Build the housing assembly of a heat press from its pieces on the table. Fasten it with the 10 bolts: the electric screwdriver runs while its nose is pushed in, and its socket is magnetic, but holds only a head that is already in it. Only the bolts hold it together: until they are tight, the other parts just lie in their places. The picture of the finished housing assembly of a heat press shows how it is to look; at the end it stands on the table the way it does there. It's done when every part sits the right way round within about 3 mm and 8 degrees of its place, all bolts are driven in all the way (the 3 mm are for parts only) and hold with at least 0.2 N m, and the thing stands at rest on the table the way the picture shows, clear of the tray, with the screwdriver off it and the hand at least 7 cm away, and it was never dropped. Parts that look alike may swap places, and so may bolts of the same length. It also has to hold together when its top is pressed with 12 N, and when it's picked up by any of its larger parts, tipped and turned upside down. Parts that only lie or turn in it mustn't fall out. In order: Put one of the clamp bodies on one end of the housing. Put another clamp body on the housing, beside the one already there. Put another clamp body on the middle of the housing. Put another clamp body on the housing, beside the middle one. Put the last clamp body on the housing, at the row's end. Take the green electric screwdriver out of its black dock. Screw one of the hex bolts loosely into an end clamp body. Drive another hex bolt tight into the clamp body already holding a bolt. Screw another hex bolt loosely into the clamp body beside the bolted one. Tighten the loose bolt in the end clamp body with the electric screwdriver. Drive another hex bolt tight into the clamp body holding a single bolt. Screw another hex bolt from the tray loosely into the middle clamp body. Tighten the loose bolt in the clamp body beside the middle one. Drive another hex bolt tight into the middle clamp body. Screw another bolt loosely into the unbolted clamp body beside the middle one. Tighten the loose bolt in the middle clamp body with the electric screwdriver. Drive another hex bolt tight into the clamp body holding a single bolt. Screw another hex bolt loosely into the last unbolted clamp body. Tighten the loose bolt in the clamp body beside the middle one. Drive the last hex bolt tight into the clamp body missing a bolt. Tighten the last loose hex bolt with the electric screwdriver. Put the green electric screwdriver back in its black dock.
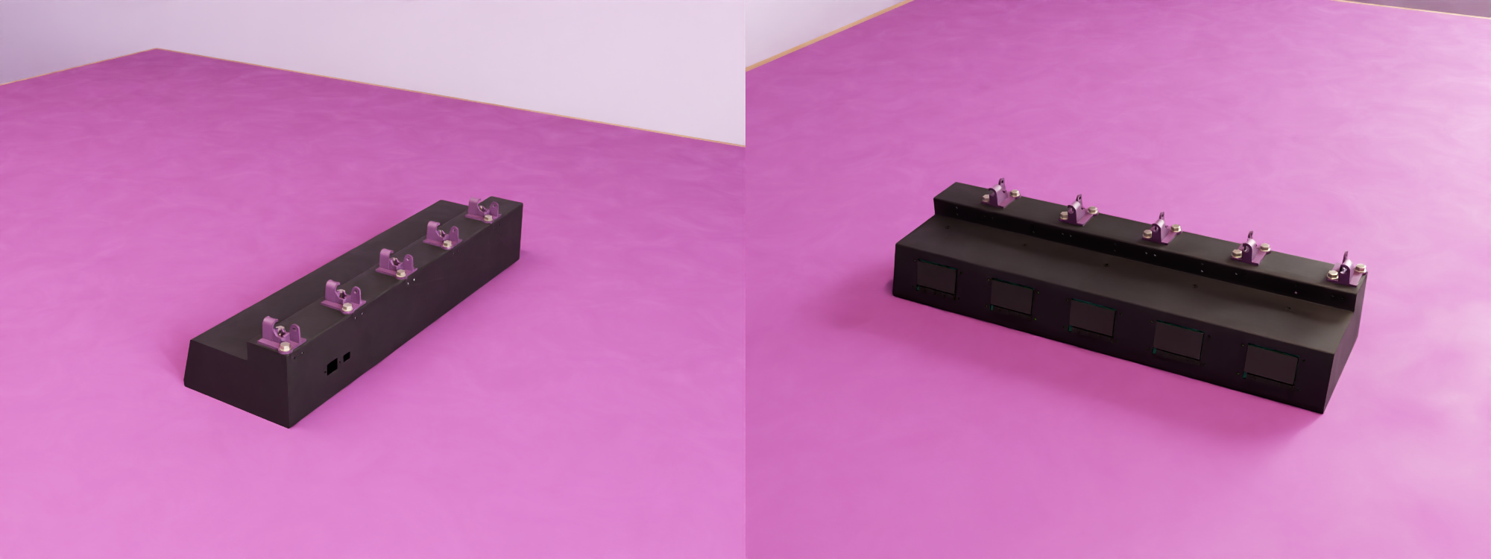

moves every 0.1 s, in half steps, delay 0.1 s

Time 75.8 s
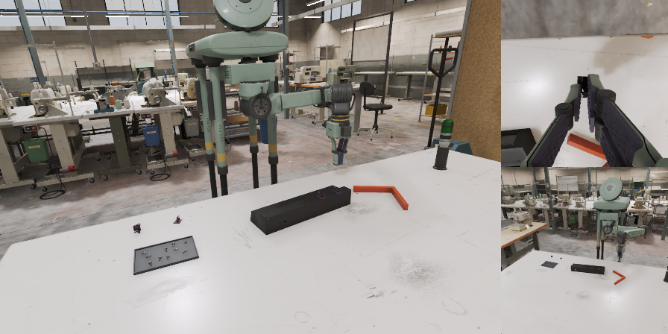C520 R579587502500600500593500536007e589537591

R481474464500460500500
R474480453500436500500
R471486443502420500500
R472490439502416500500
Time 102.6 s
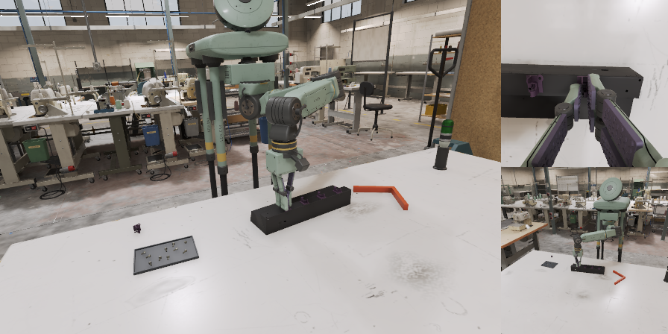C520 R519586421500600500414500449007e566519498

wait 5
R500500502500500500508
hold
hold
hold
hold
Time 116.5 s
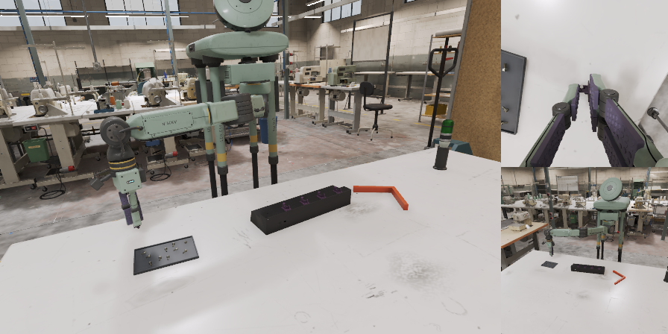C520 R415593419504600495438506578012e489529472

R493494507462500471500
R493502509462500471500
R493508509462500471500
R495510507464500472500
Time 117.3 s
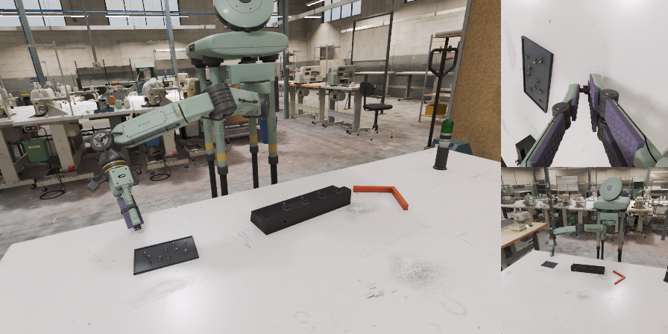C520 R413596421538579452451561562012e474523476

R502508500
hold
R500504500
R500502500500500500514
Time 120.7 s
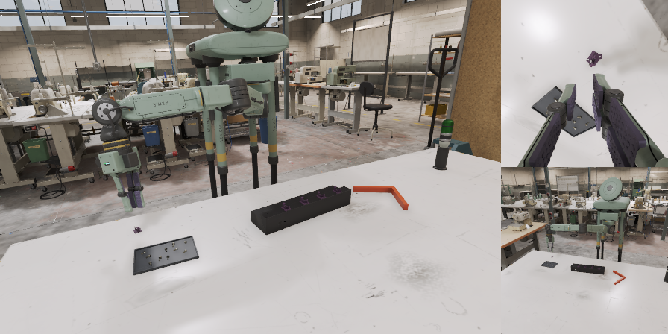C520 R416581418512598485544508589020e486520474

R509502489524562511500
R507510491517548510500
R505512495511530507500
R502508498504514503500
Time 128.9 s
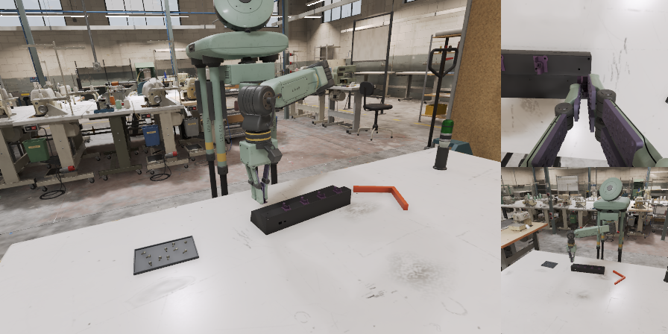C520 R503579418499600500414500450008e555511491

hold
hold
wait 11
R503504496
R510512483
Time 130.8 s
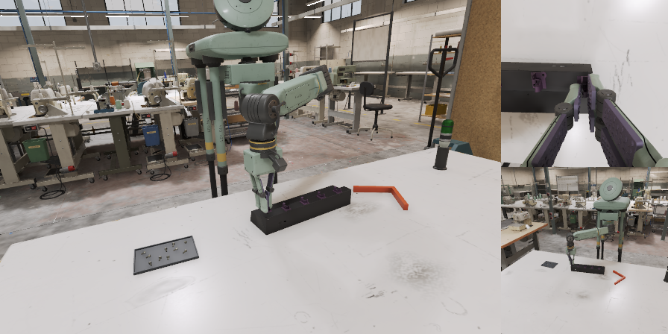C520 R505584413500600501413501450008e554514489

R500510500
R500506500
hold
R500502502
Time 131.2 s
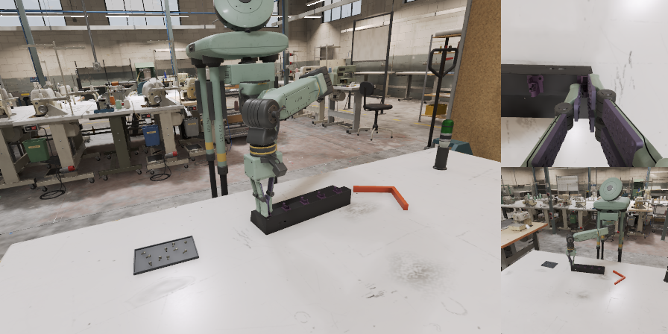C520 R505586413500600500414500450008e554515489

hold
R500502500
hold
hold
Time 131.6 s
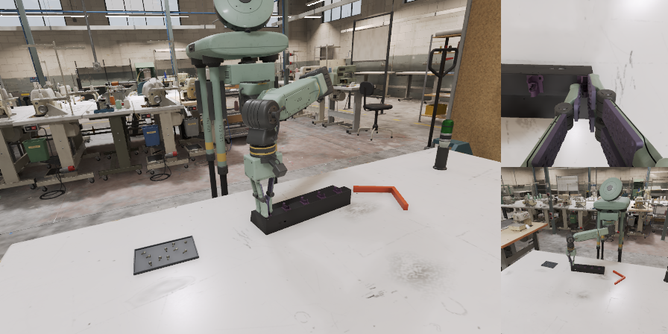C520 R505586414500600500414500450008e554515489

hold
hold
R500500500500500500508
hold
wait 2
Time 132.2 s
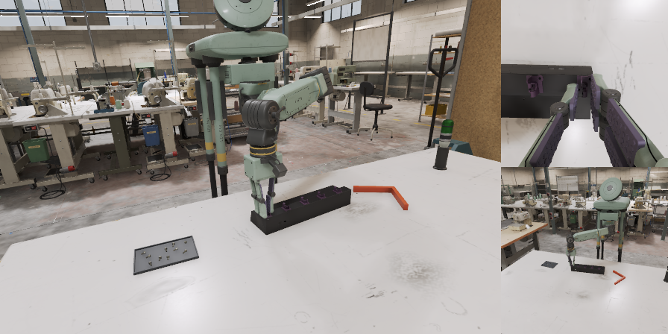C520 R505586414500600500414500450016e554515489

R500496500500500500504
R500488500
R499480504
R493472511
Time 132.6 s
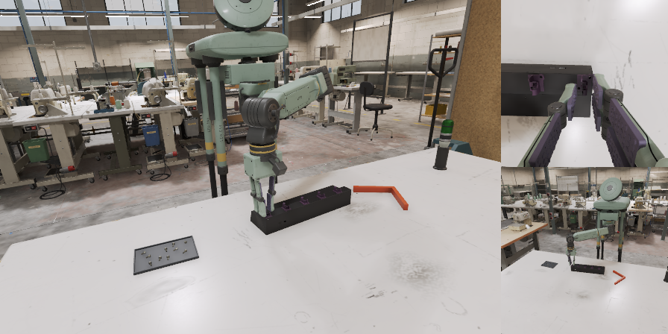C520 R505585414500600500414500450020e554515489

R490470515
R488476518
R490482517
hold
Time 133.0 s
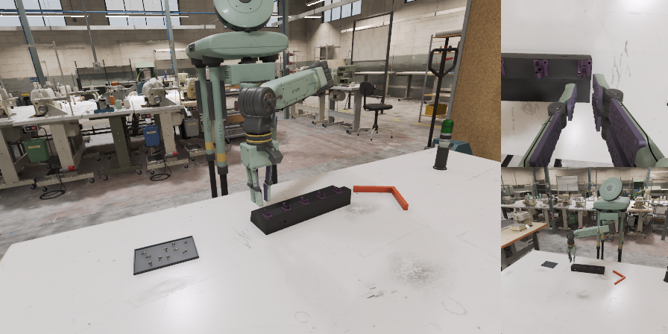C520 R503579417500600500413500450020e554511491

R498498502
hold
hold
hold
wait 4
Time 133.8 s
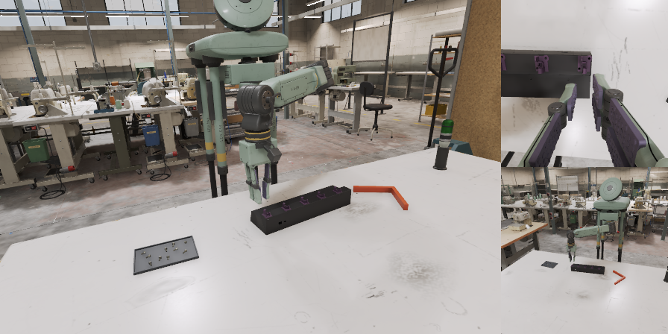C520 R503578418500600500414500450020e554510491

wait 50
R502500502500500500540
R519494504500502500540
R539486505500508500540
R555486507499536496540
R564490510501568492540
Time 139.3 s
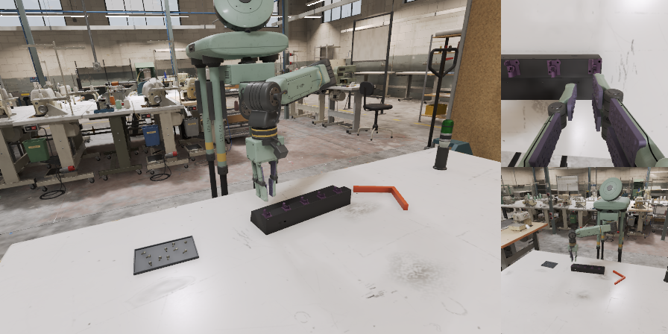C520 R509576419501600500411501455020e557510493

R574494515503582492540
R583496518505582489540
R595498520508580487538
R600496522510574487500
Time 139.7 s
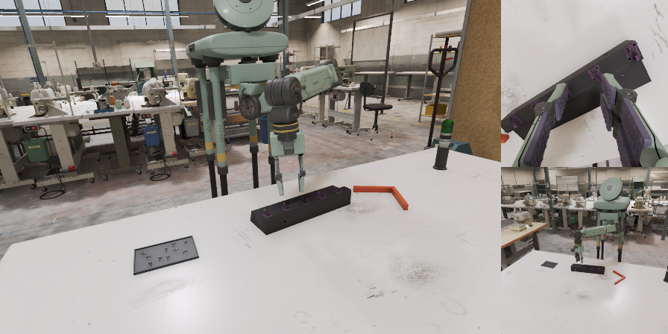C520 R526575422508600500401508515046e564510500

R600496524511562489500
R602496525513554488500
R600498528513542488500
R599498530512532486500
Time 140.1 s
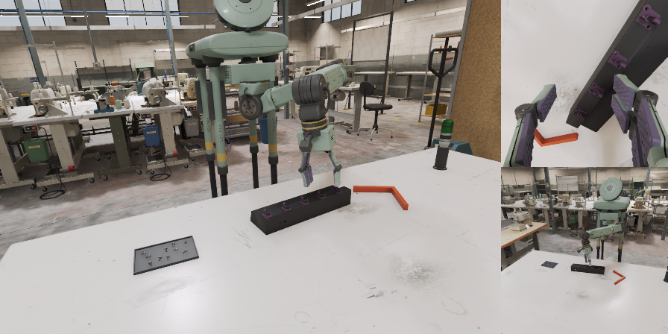C520 R548574427518598502419513558070e572510508

R595498532512522486500
R595496534512514486500
R600494538510506485500
R598492538508498483500
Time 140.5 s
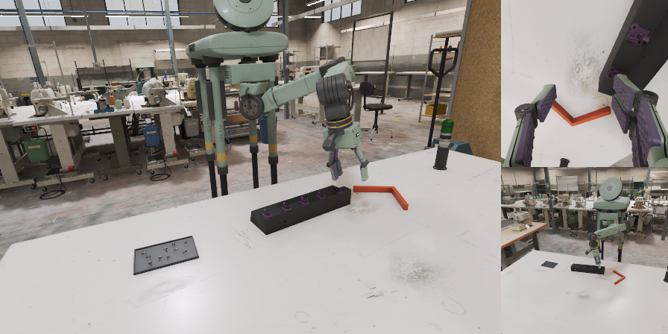C520 R570574435528596508430514570070e576509516

R598492544506488483500
R597492548506482481500
R595490550501474480500
R591490549499466476500
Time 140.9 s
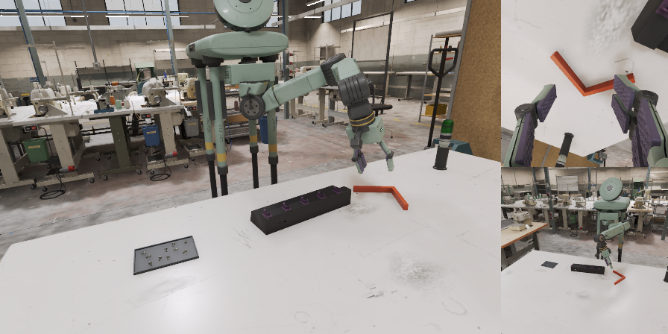C520 R592572445539591515426521564070e579506524

R589492547494460472500
R591492549490452471500
R589492551484446468500
R589492553481442462500
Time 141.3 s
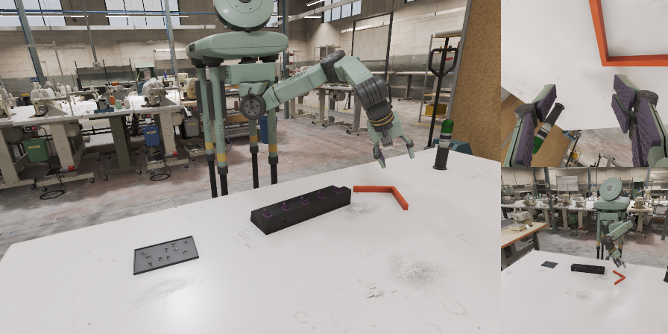C520 R612570456550583526415540535070e580504529

R581490552477442461500
R575490553473440459500
R567490548470442457500e508508513
R560492543470446455500
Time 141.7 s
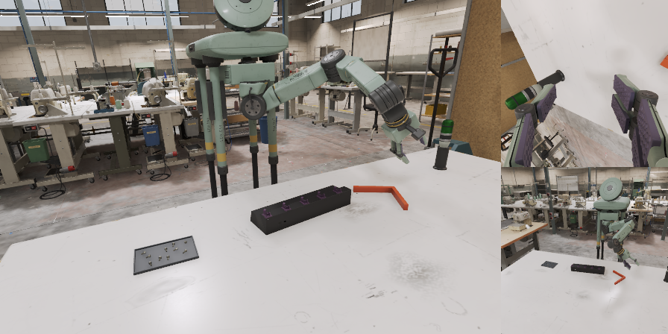C520 R629568468559572536427567487070e582503533

R558494541466446454500
R553494540464448452500
R551494538461450450500
R547494536461452450500
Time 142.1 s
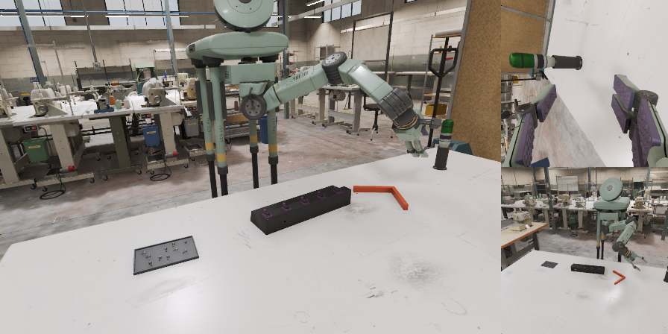C520 R642566477566560544467577445070e583505535

R543494537459452449500
R539494533459456449500
R536492532457460449500
R536494532455462447500
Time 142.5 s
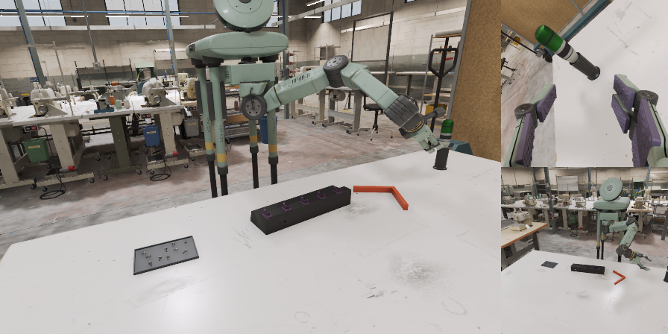C520 R651565485570549552519558420070e585508536

R534496530455464445500
R536496530454464443500
R536496532464472454500
R539498533474482467500
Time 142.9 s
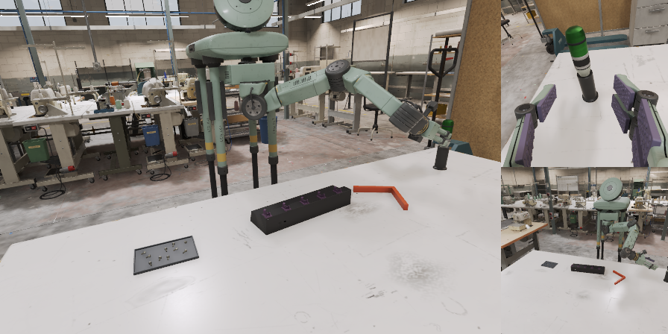C520 R659564491573538557556514418070e587512538

R534500530484492482500
R525502523495498495500
R512500513
R505500505
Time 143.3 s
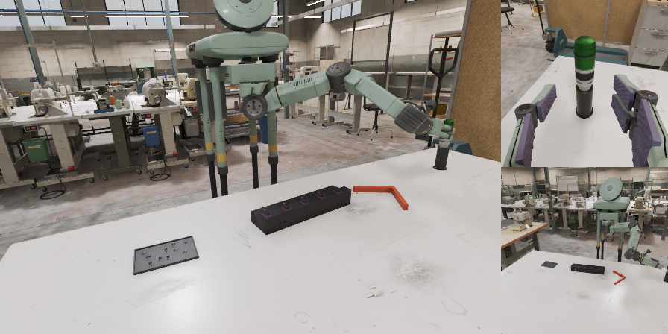C520 R665564497574534558562500422070e588514541

hold
hold
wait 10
R511506509
R529514521
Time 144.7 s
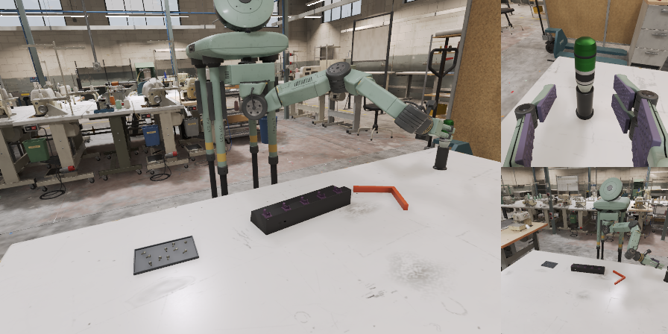C520 R666564498574534558562500421070e588514542

R545520535
R552524542
R554524544
R549522540
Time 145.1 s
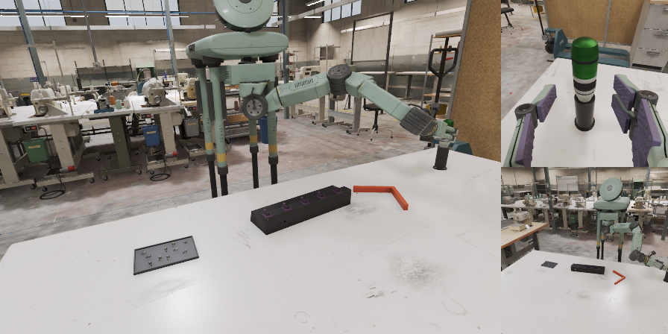C520 R674568504574535558562500422070e590517544

R538516529
R525512519
R513506510
hold
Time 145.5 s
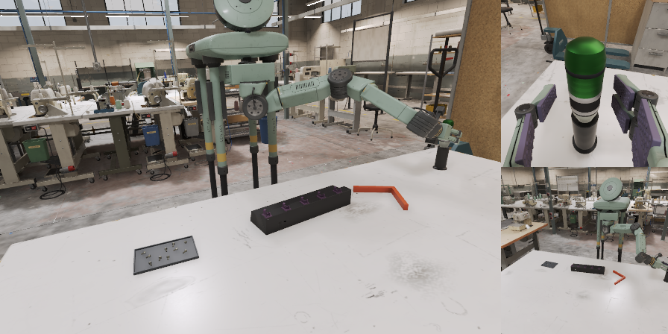C520 R683572511574535558562500421070e591521547

R500500500
R500500500500500500460
R500500500500500500460
R500500500500500500460
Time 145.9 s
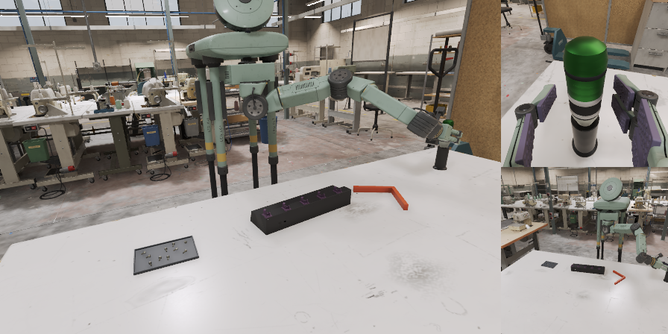C520 R683572511574534558562500421067e591521547

R500500500500500500460
R500500500500500500466
hold
hold
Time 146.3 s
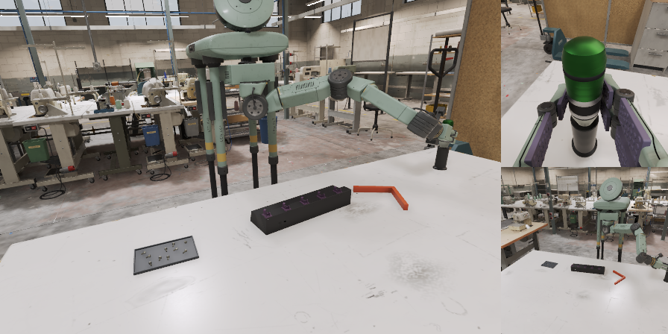C520 R684572511574534558562500421037e591521547

hold
R500496500
R500486500
R500470500
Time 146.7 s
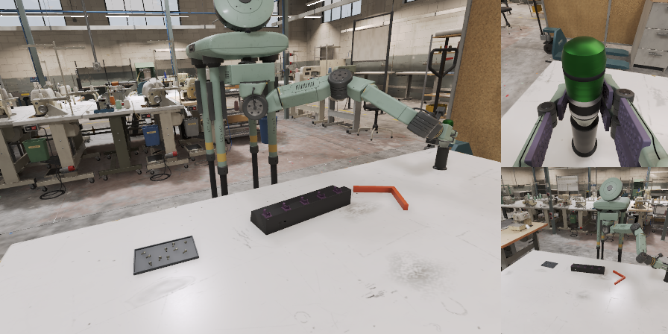C520 R684572511574535558562500421037e591521547

R498452500
R498442500
R500432500
R500426500
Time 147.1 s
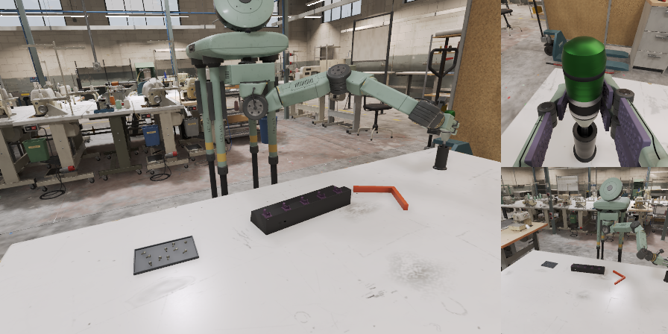C520 R683562511574535558562500421037e590516548

R500430502
R500440502
R500452500
R500464500
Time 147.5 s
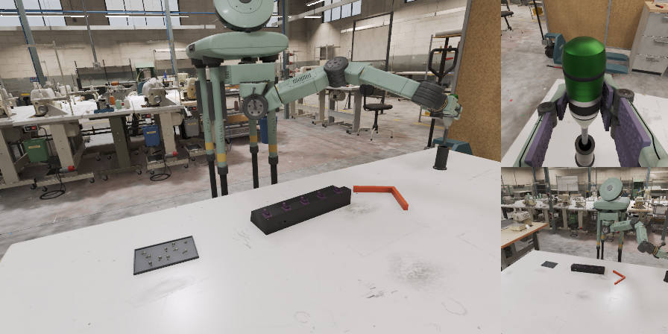C520 R684548511574535558562500421037e588509549

R500482500500500498500
hold
hold
hold
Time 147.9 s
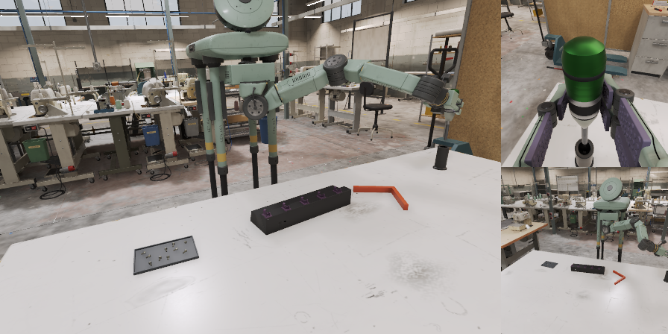C520 R684544512574534558562499421037e587507549

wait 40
R498498498
R484498486499500504500
R468500468495502509500
R454506453488506520500
R445516445482512533500
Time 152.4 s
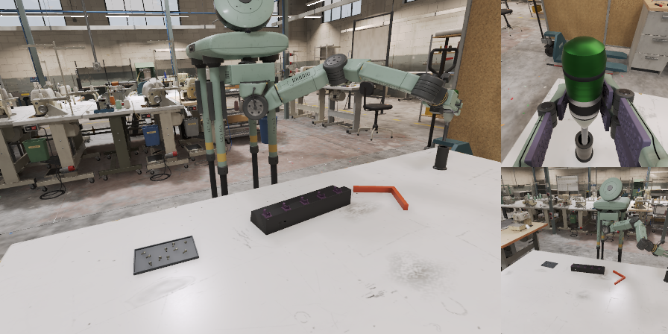C520 R680545508573538557561500421037e587506548

R436520438479516539500
R429522434481518541500
R425524431483518538500
R423526433484518534500
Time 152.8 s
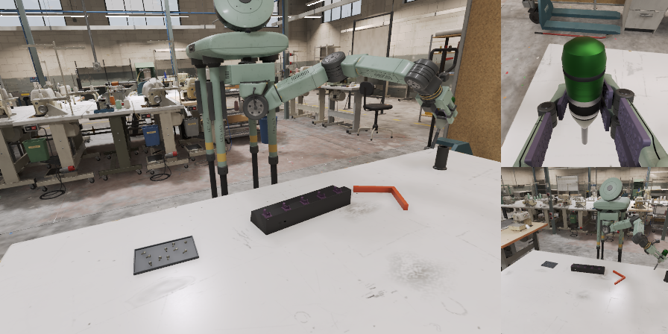C520 R667549495565563542551504414037e586504550

R419524434488520532500
R415522434490522530500
R417520438489524528500
R415522438491524525500
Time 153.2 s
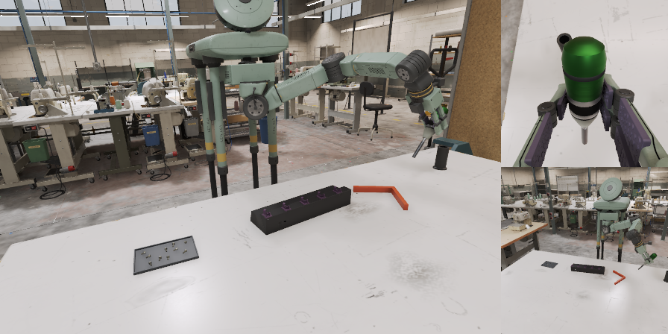C520 R649554480553581526537506407037e586505550

R416518442495524523500
R416516444495526523500
R413514447495530521500
R409514449496530519500
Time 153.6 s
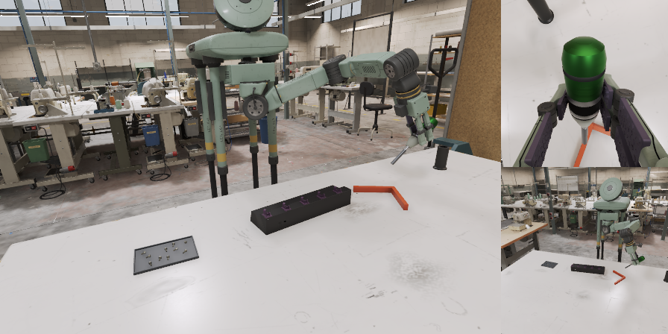C520 R631558467541590513517506402037e587507548

R411514451498530518500
R409514451498534518500
R409510453500536516500
R405508454500538514500
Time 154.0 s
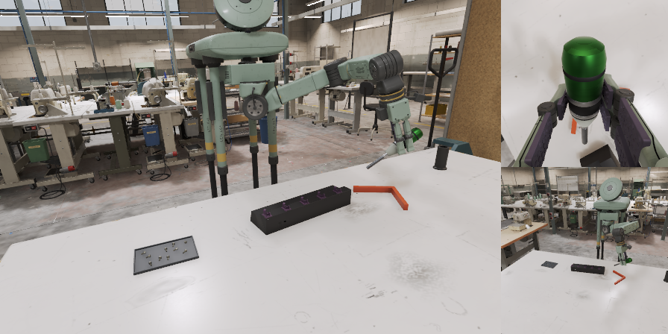C520 R611562456530595502492504400037e587509545

R406508456500540512500
R404508460502542512500
R402506462504546512500
R403506464504552512500
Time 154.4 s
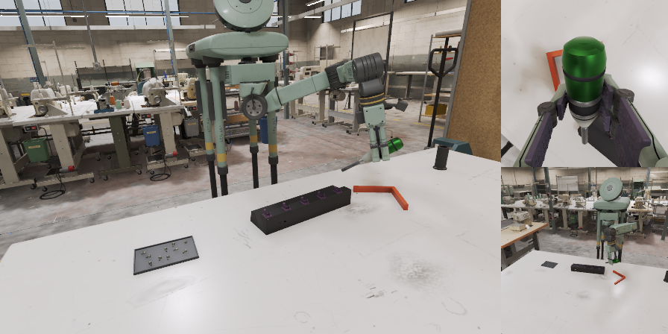C520 R590564447520598495462503407037e587511539

R403506464503556510500e495522464
R403506466503560508500
R403504468503568506500
R408504471502572504500
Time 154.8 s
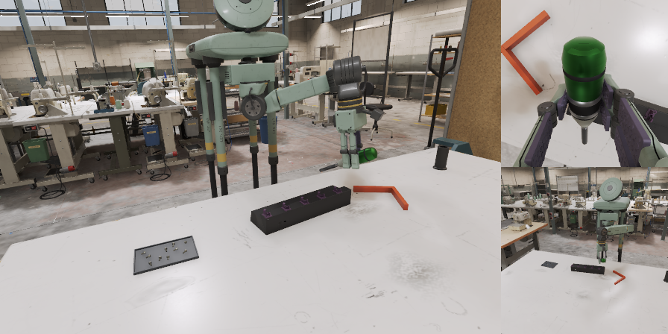C520 R569566439510599491427502432036e586515531

R418502476502570504500
R431502481502562504500
R450498486500538502500
R462498489
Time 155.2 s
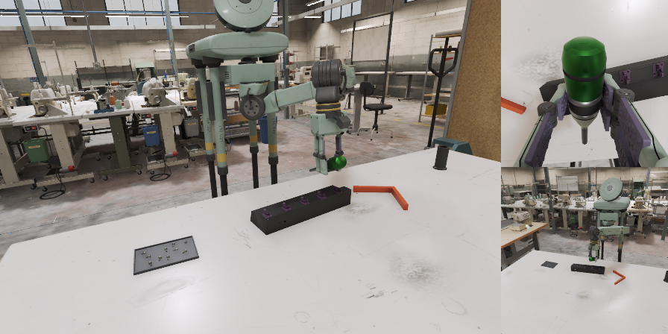C520 R551567433503599490403501477036e583518522

R479498495
hold
hold
hold
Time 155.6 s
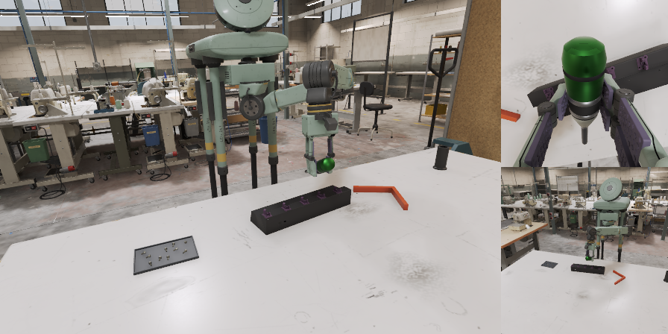C520 R545567431502599489401500483037e581518519

R500496500
hold
B500497500
B500493500
B501488500
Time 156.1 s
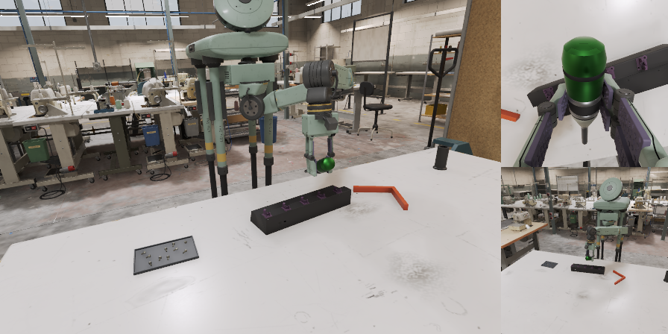C520 R545567431502599489401500483037e581518519

B501482500
B502477500
B502473500
B502470500
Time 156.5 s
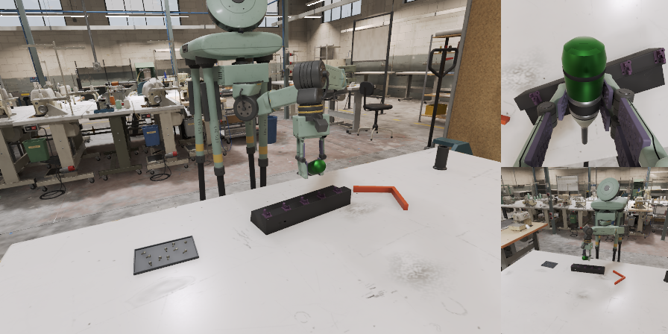C520 R537567427502599489401500483037e575518516

B502466500
B502464500
B502462500
B503459499
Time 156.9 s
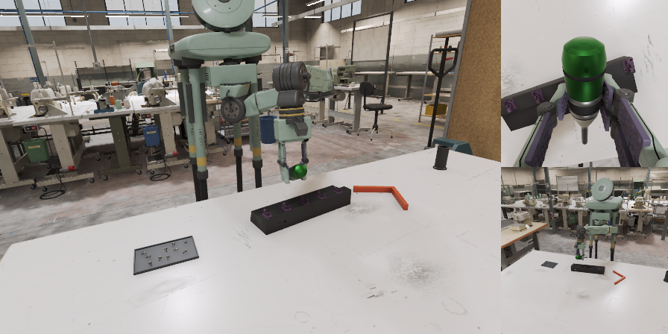C520 R524567421502599489401500483037e562518509

B503458499
B503458500
B502457500
B502459500
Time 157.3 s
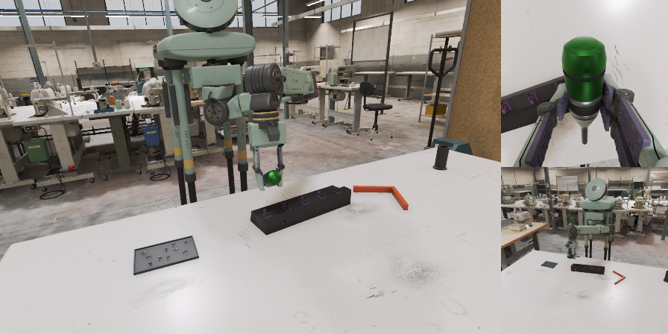C520 R507567412502599490401500483037e545518501

B503461500
B503463500
B502465500
B502468500
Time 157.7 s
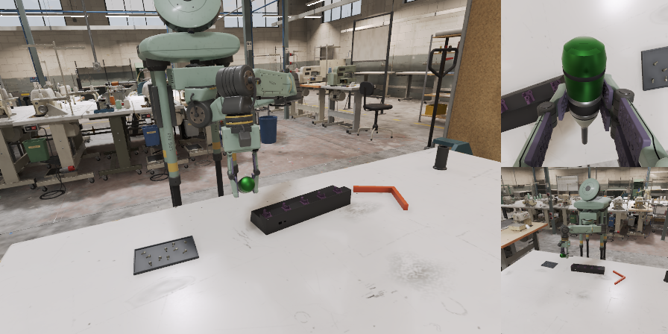C520 R491567404502599490401500483037e529518493

B502473500
B501477500
B501481500
B501485499
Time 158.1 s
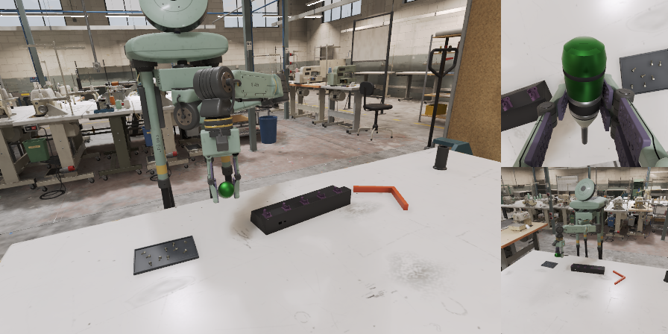C520 R481567399502599490401500483037e518518488

B501491500
B500496500
hold
hold
